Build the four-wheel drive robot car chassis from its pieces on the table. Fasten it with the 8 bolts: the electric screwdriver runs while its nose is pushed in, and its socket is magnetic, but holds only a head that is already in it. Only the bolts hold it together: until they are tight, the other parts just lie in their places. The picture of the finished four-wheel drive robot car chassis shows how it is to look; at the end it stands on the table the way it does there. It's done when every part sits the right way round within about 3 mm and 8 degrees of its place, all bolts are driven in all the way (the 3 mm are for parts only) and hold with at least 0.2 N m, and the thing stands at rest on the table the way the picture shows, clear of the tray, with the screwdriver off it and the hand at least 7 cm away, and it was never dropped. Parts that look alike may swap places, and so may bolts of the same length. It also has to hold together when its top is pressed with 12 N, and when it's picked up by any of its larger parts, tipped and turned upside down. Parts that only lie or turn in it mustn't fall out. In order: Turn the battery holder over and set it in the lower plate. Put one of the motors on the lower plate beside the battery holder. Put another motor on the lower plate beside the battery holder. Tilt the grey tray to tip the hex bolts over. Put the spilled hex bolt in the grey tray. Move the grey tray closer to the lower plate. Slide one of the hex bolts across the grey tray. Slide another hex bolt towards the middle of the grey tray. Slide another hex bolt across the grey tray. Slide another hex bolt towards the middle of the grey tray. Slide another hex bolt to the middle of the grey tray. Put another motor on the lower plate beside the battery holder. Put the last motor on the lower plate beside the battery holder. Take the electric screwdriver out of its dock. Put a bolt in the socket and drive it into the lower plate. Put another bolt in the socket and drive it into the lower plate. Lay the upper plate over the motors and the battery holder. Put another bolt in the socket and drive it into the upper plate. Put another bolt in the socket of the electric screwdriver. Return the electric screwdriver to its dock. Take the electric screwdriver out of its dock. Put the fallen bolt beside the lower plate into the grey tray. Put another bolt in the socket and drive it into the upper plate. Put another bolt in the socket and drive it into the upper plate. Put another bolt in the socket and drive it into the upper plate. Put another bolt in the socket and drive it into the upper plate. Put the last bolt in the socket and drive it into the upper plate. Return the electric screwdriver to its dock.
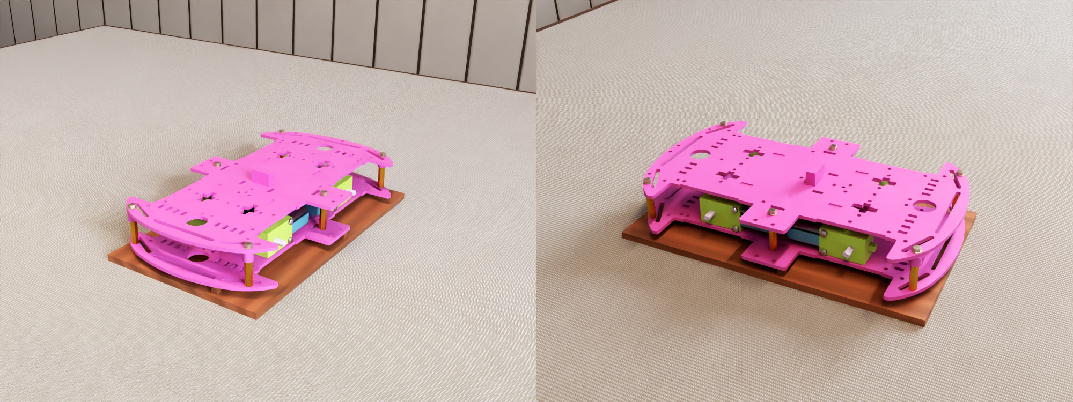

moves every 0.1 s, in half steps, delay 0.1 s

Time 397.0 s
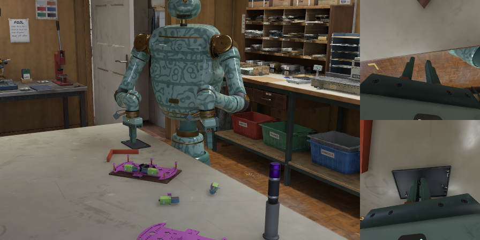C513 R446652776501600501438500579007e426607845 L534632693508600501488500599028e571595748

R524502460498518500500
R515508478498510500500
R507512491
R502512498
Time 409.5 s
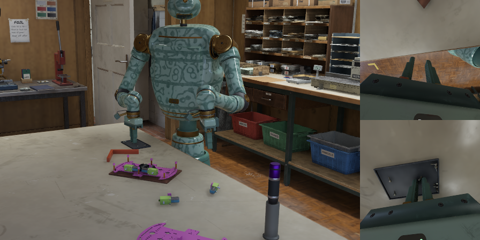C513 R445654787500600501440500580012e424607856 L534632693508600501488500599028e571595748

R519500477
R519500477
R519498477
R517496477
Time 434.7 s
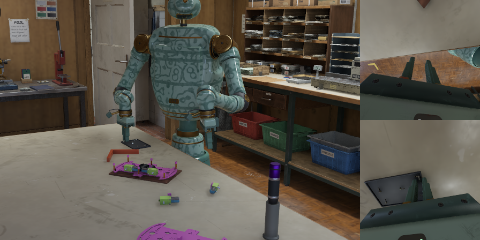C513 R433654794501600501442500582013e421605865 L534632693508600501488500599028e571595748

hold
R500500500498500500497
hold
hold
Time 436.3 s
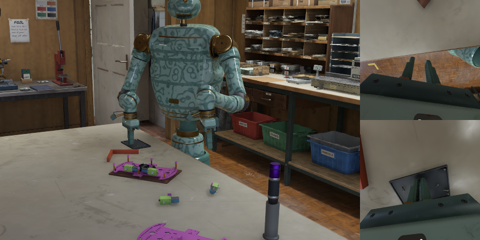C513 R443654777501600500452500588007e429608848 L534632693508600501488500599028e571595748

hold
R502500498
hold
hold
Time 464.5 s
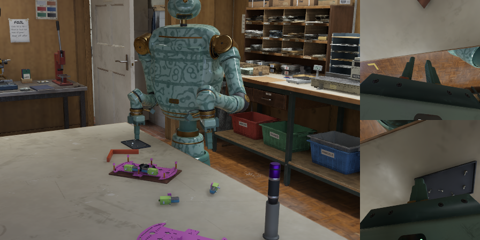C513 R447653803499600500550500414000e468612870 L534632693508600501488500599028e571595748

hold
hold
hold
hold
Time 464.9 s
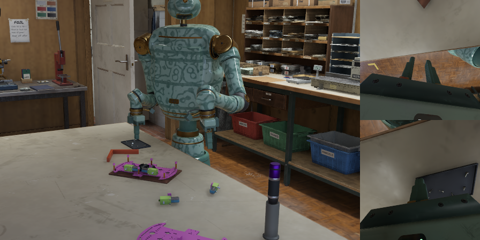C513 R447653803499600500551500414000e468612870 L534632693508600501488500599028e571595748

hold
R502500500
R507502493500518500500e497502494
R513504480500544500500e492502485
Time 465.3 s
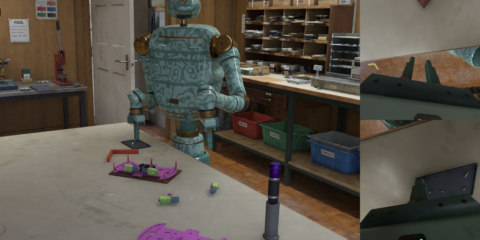C513 R448653802499600500546500411000e468612870 L534632693508600501488500599028e571595748

R512506474500552500500e491504479
R508506472500544498500e490504477
R506506471500528498500e484504476
R503502465500514500500
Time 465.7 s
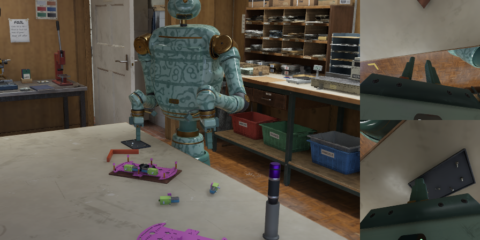C513 R450654796499600500516500401000e466613864 L534632693508600500488501599028e571595748

R502502463500504500500e483504468
R504500463
R503498467e484500472
R504498471
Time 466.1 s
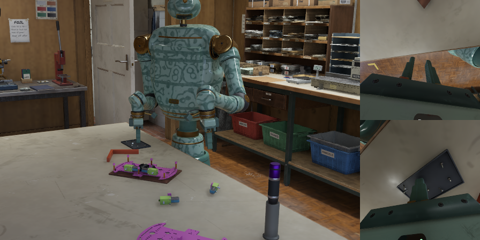C513 R451654788499600501514501401000e463614857 L534632693508600501488500599028e571595748

R503498479e487500484
hold
hold
hold
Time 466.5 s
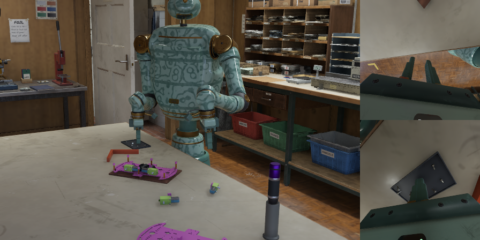C513 R451654785499600500514500401000e461614855 L534632693508600501488500599028e571595748

hold
hold
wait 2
R500500500500500500514
R498500502500500500513
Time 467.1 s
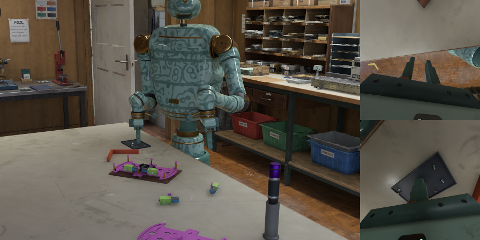C513 R451654785499600500514500401014e461614855 L534632693508600501488500599028e571595748

R499494504
R501484504e500500502
R500478502
R500480500e497500496
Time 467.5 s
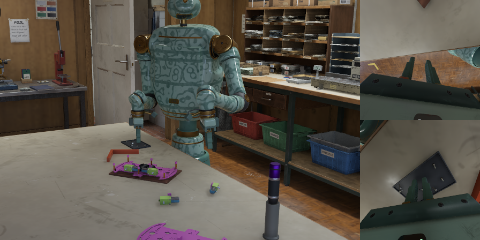C513 R451651786499600500514500401013e462613855 L534632693508600501488500599028e571595748

R502488500
R500494500
hold
hold
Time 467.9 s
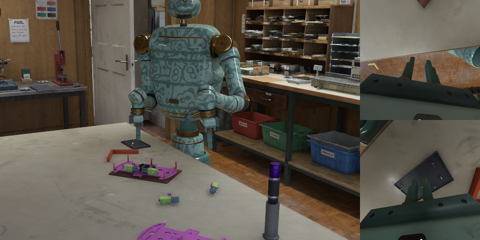C513 R451650786499600500514500401013e461613854 L534632693508600501488500599028e571595748

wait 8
R500500502500500500503
R490490500e490502498
R473476496
R471476496500500500496e478500489
R487488496e441500501
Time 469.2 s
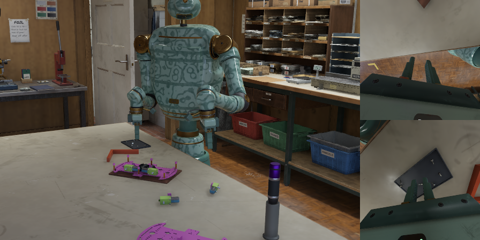C513 R447646785500600500514500401012e458614853 L534632693508600501488500599028e571595748

Re416498507
Re406492506
Re401484501
Re398476495
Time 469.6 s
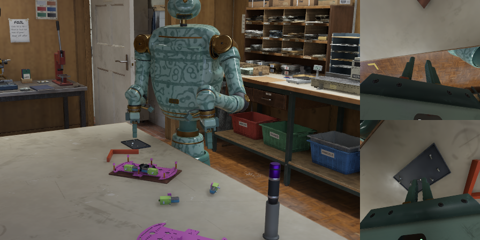C513 R447646785499600500514500401012e439612853 L534632693508600501488500599028e571595748

Re401470491
R500498502500500498503e407462486
R484484498e410456481
R454462493500500498494
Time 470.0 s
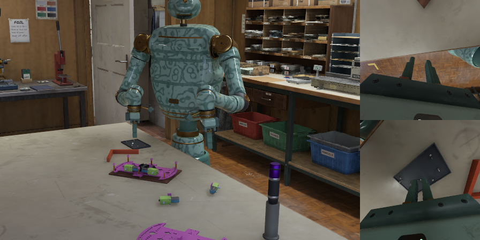C513 R446646785499600500514500401015e418604850 L534632693508600501488500599028e571595748

R450458491
R463466494
R481480495
R491492497
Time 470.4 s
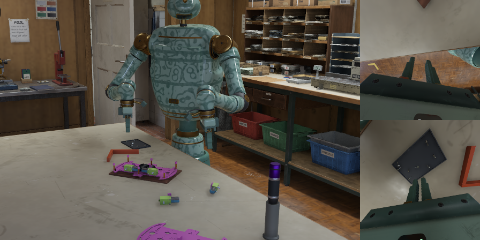C513 R437638783499600500514500401009e411599849 L534632693508600501488500599028e571595748

hold
hold
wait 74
R502500502
R508508513
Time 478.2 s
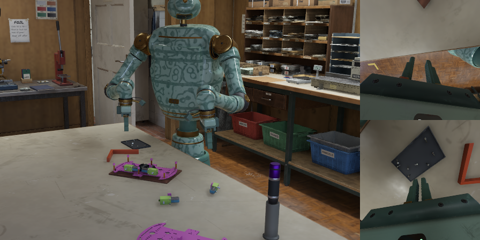C513 R437638783499600500514500401009e411599849 L534632693508600501488500599028e571595748

R516518524500500500505
R521524533
R524526539
R524526539500502500500
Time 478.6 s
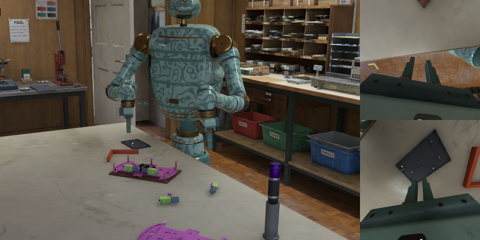C513 R440642789499600500514500401014e413601855 L534632693508600501488500599028e571595748

R524526537
R526528537
R524530535500500500503
R518528528
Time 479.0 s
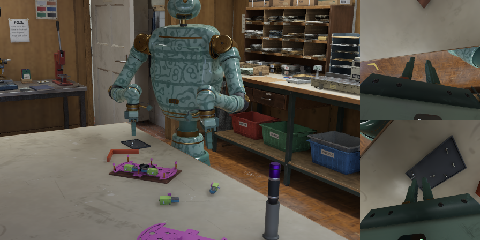C513 R446648797499600500513500401016e416603863 L534632693508600501488500599028e571595748

R513526520500500500495
R506520511
R503514504
hold
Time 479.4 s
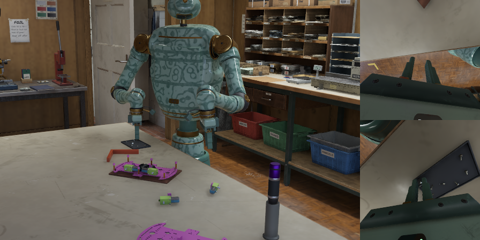C513 R448653800499600500513500401012e417604865 L534632693508600501488500599028e571595748

R500502500
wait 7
R500500500
hold
hold
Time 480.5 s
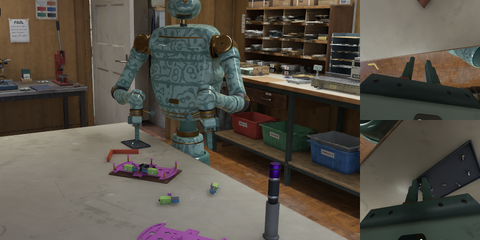C513 R448654800500600500513500401012e417604865 L534632693508600501488500599028e571595748

hold
hold
hold
hold
hold
hold
hold
R500502500
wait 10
R500500500
R500498500500500500497
hold
R502498500500500500497
hold
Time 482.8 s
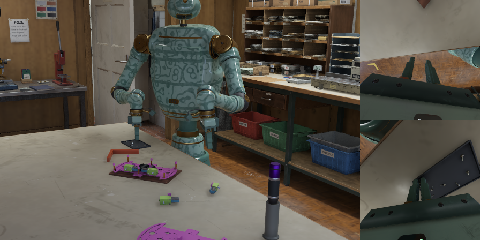C513 R448654800499600500513500401005e417604865 L534632693508600501488500599028e571595748

R500504500
hold
R500500500
hold
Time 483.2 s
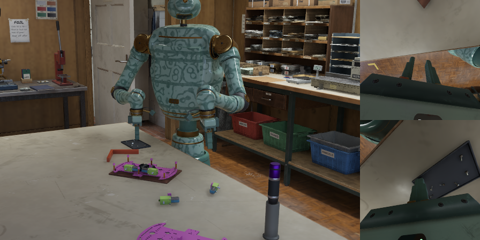C513 R448653800499600500513500401000e417604865 L534632693508600501488500599028e571595748

hold
hold
hold
hold
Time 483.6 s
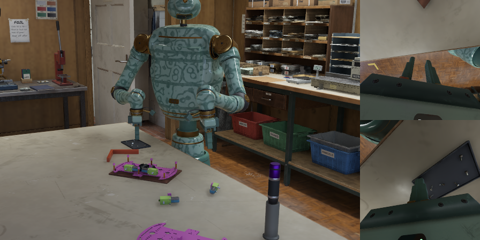C513 R448653800500600500513501401000e417604865 L534632693508600501488500599028e571595748

hold
hold
R500500500
R502502488
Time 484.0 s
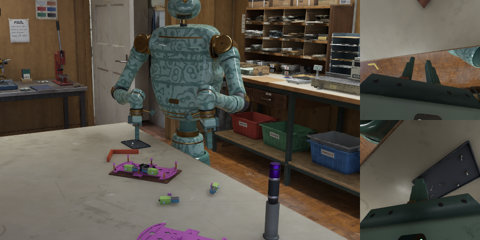C513 R448653800499600500513501401000e417604865 L534632693508600501488500599028e571595748

R502504473
R503504467
R503504467
R503502467498500500500
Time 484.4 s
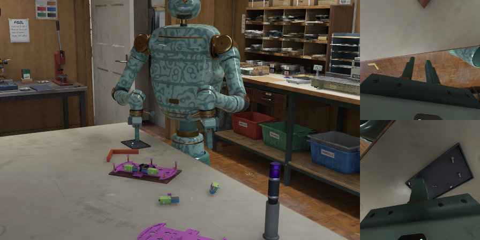C513 R449654792500600501513501401000e419605859 L534632693508600501488500599028e571595748

R503500465
R503500469
R504498475
R502498488
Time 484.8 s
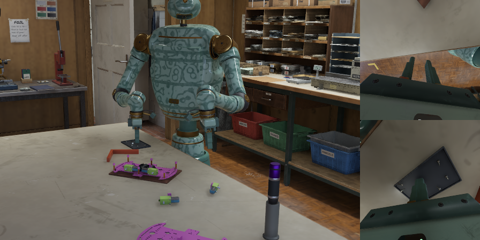C513 R450654786499600500513500401000e421606853 L534632693508600501488500599028e571595748

hold
hold
hold
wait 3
R500500500500500500513
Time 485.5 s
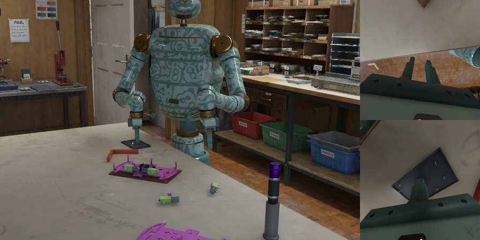C513 R450654786499600500513500401000e421606852 L534632693508600501488500599028e571595748

hold
R502496500
R502486502
R500478502
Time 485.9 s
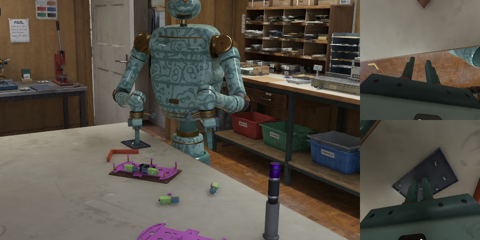C513 R450653786499600500513500401013e421606852 L534632693508600501488500599028e571595748

R500478500
R500484500
R500490500
hold
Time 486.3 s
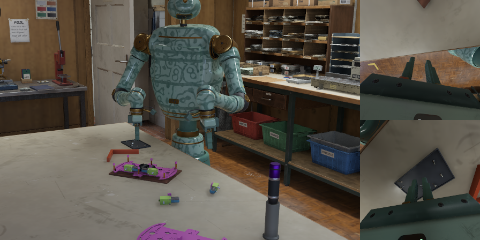C513 R450649786499600500513500401013e421605852 L534632693508600501488500599028e571595748

hold
hold
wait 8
R496496501500500500503
R484484500
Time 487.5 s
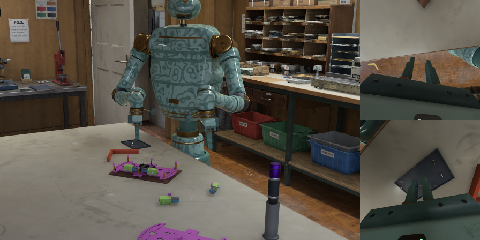C513 R450649786499600500513500401016e420605852 L534632693508600501488500599028e571595748

R469470499500500500494
R461460498
R461460498
R469468499
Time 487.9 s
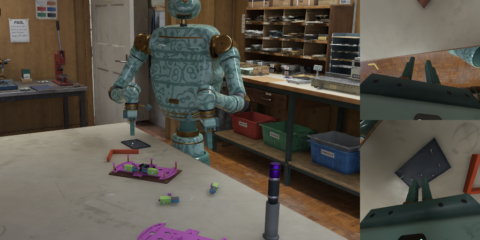C513 R442641786499600500513500401010e414602851 L534632693508600501488500599028e571595748

R482480499
R492490499
R498498500
hold
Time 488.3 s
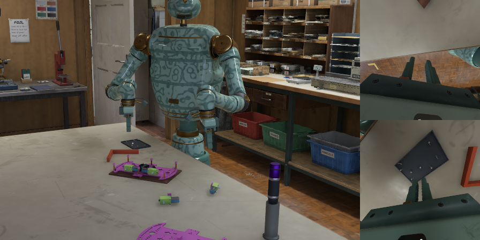C513 R439639785499600500513500401010e412600851 L534632693508600501488500599028e571595748

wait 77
R503504506500500500503
R513514520
R526526535500500500493
R533534545
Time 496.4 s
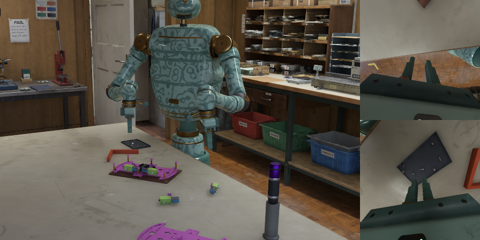C513 R443643791499600500513500401003e413602854 L534632693508600501488500599028e571595748

R534536547500500500495e525518545
R530534540
R522530527
R512528514
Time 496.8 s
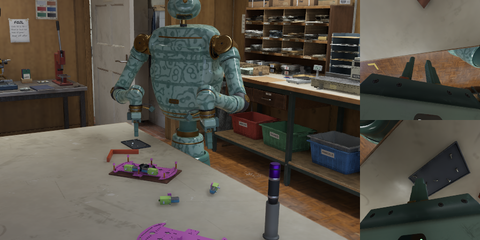C513 R449651798499600500513500401000e418605863 L534632693508600501488500599028e571595748

R503522506
hold
R500502500
hold
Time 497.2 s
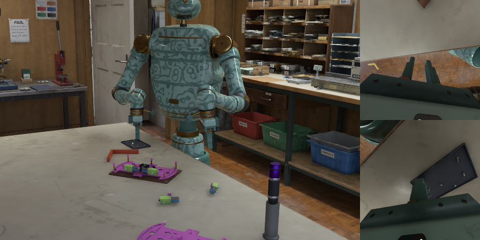C513 R449653799500600500513500401000e419605864 L534632693508600501488500599028e571595748

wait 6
R500502502
R500504502
hold
hold
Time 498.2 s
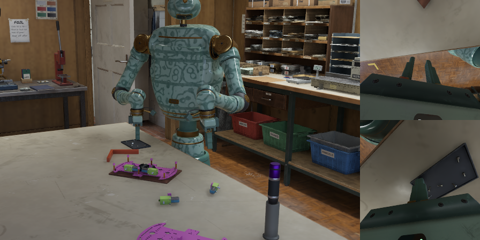C513 R449653799500600500513500401000e419605864 L534632693508600501488500599028e571595748

hold
hold
hold
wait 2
R500500498
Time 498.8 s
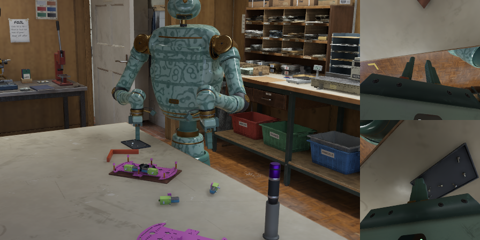C513 R449653799500600500513500401000e419605864 L534632693508600501488500599028e571595748

R498500490
R500500484
R499500482
R497500480
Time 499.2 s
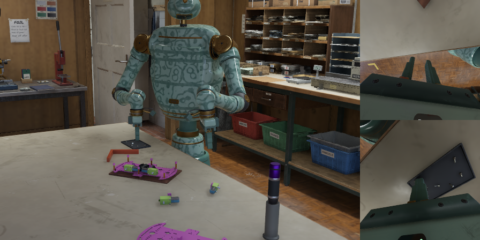C513 R449654796500600500513500401000e419605861 L534632693508600501488500599028e571595748

R497498480
R501498482
R505498481
R507500483
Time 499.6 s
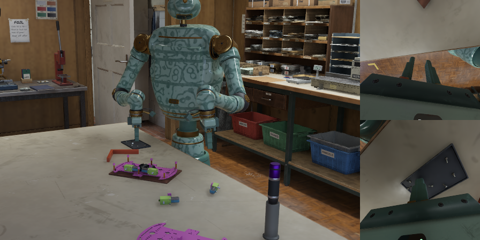C513 R449653791500600500513500401000e420606857 L534632693508600501488500599028e571595748

R510500484
R510498484
R508498485
R508498487
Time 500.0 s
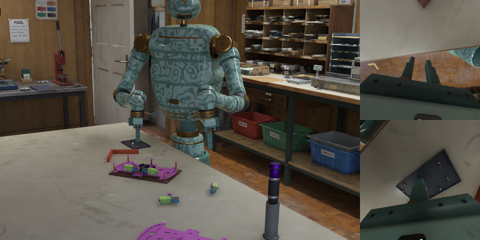C513 R451653787500600500513500401000e422607853 L534632693508600501488500599028e571595748

R505498491
R502496498
R498484500
R494470501500500500514
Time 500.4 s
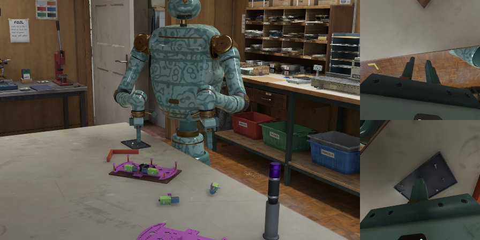C513 R451651786500600500513500401000e423607852 L534632693508600501488500599028e571595748

R482464499500500500506
R469462497500500500507
R457462496
R453464497
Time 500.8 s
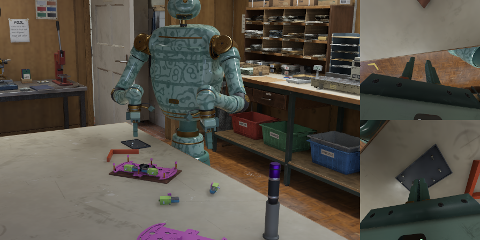C513 R443642786500600500513500401008e417604851 L534632693508600501488500599028e571595748

R463470496
R475480496
R490492498
R496498501
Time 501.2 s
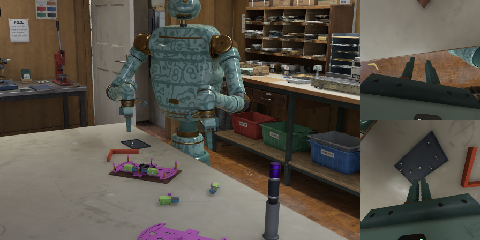C513 R439639785500600500513500401008e413601850 L534632693508600501488500599028e571595748

hold
hold
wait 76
R507504507500506500505
R517514520500518500500
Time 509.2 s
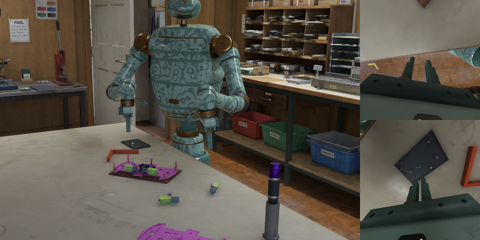C513 R440640786500600500509500400013e413601851 L534632693508600501488500599028e571595748

R525522531500530502500e523516531
R530528538500536500500e543526542
R532532540500538500500e590546557
R532532540500538500500e623550562
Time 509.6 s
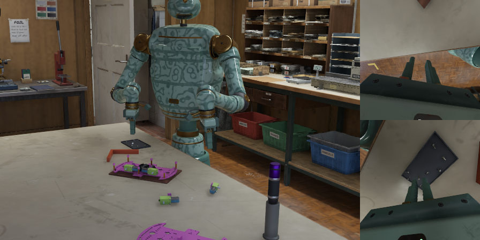C513 R447646794500600500482500402013e424607860 L534632693508600501488500599028e571595748

R526530535500530502500e605532551
R514530522500518502503e566516532
R506526511500508502500e537508519
R501520504500504502497e522504509
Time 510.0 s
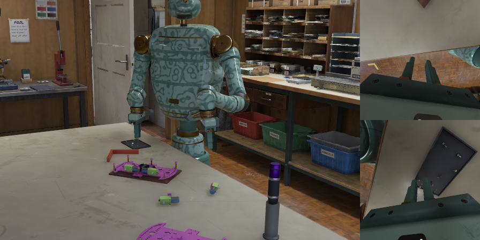C513 R450652798499600501470501405016e441612868 L534632693508600501488500599028e571595748

R500512500
hold
hold
hold
hold
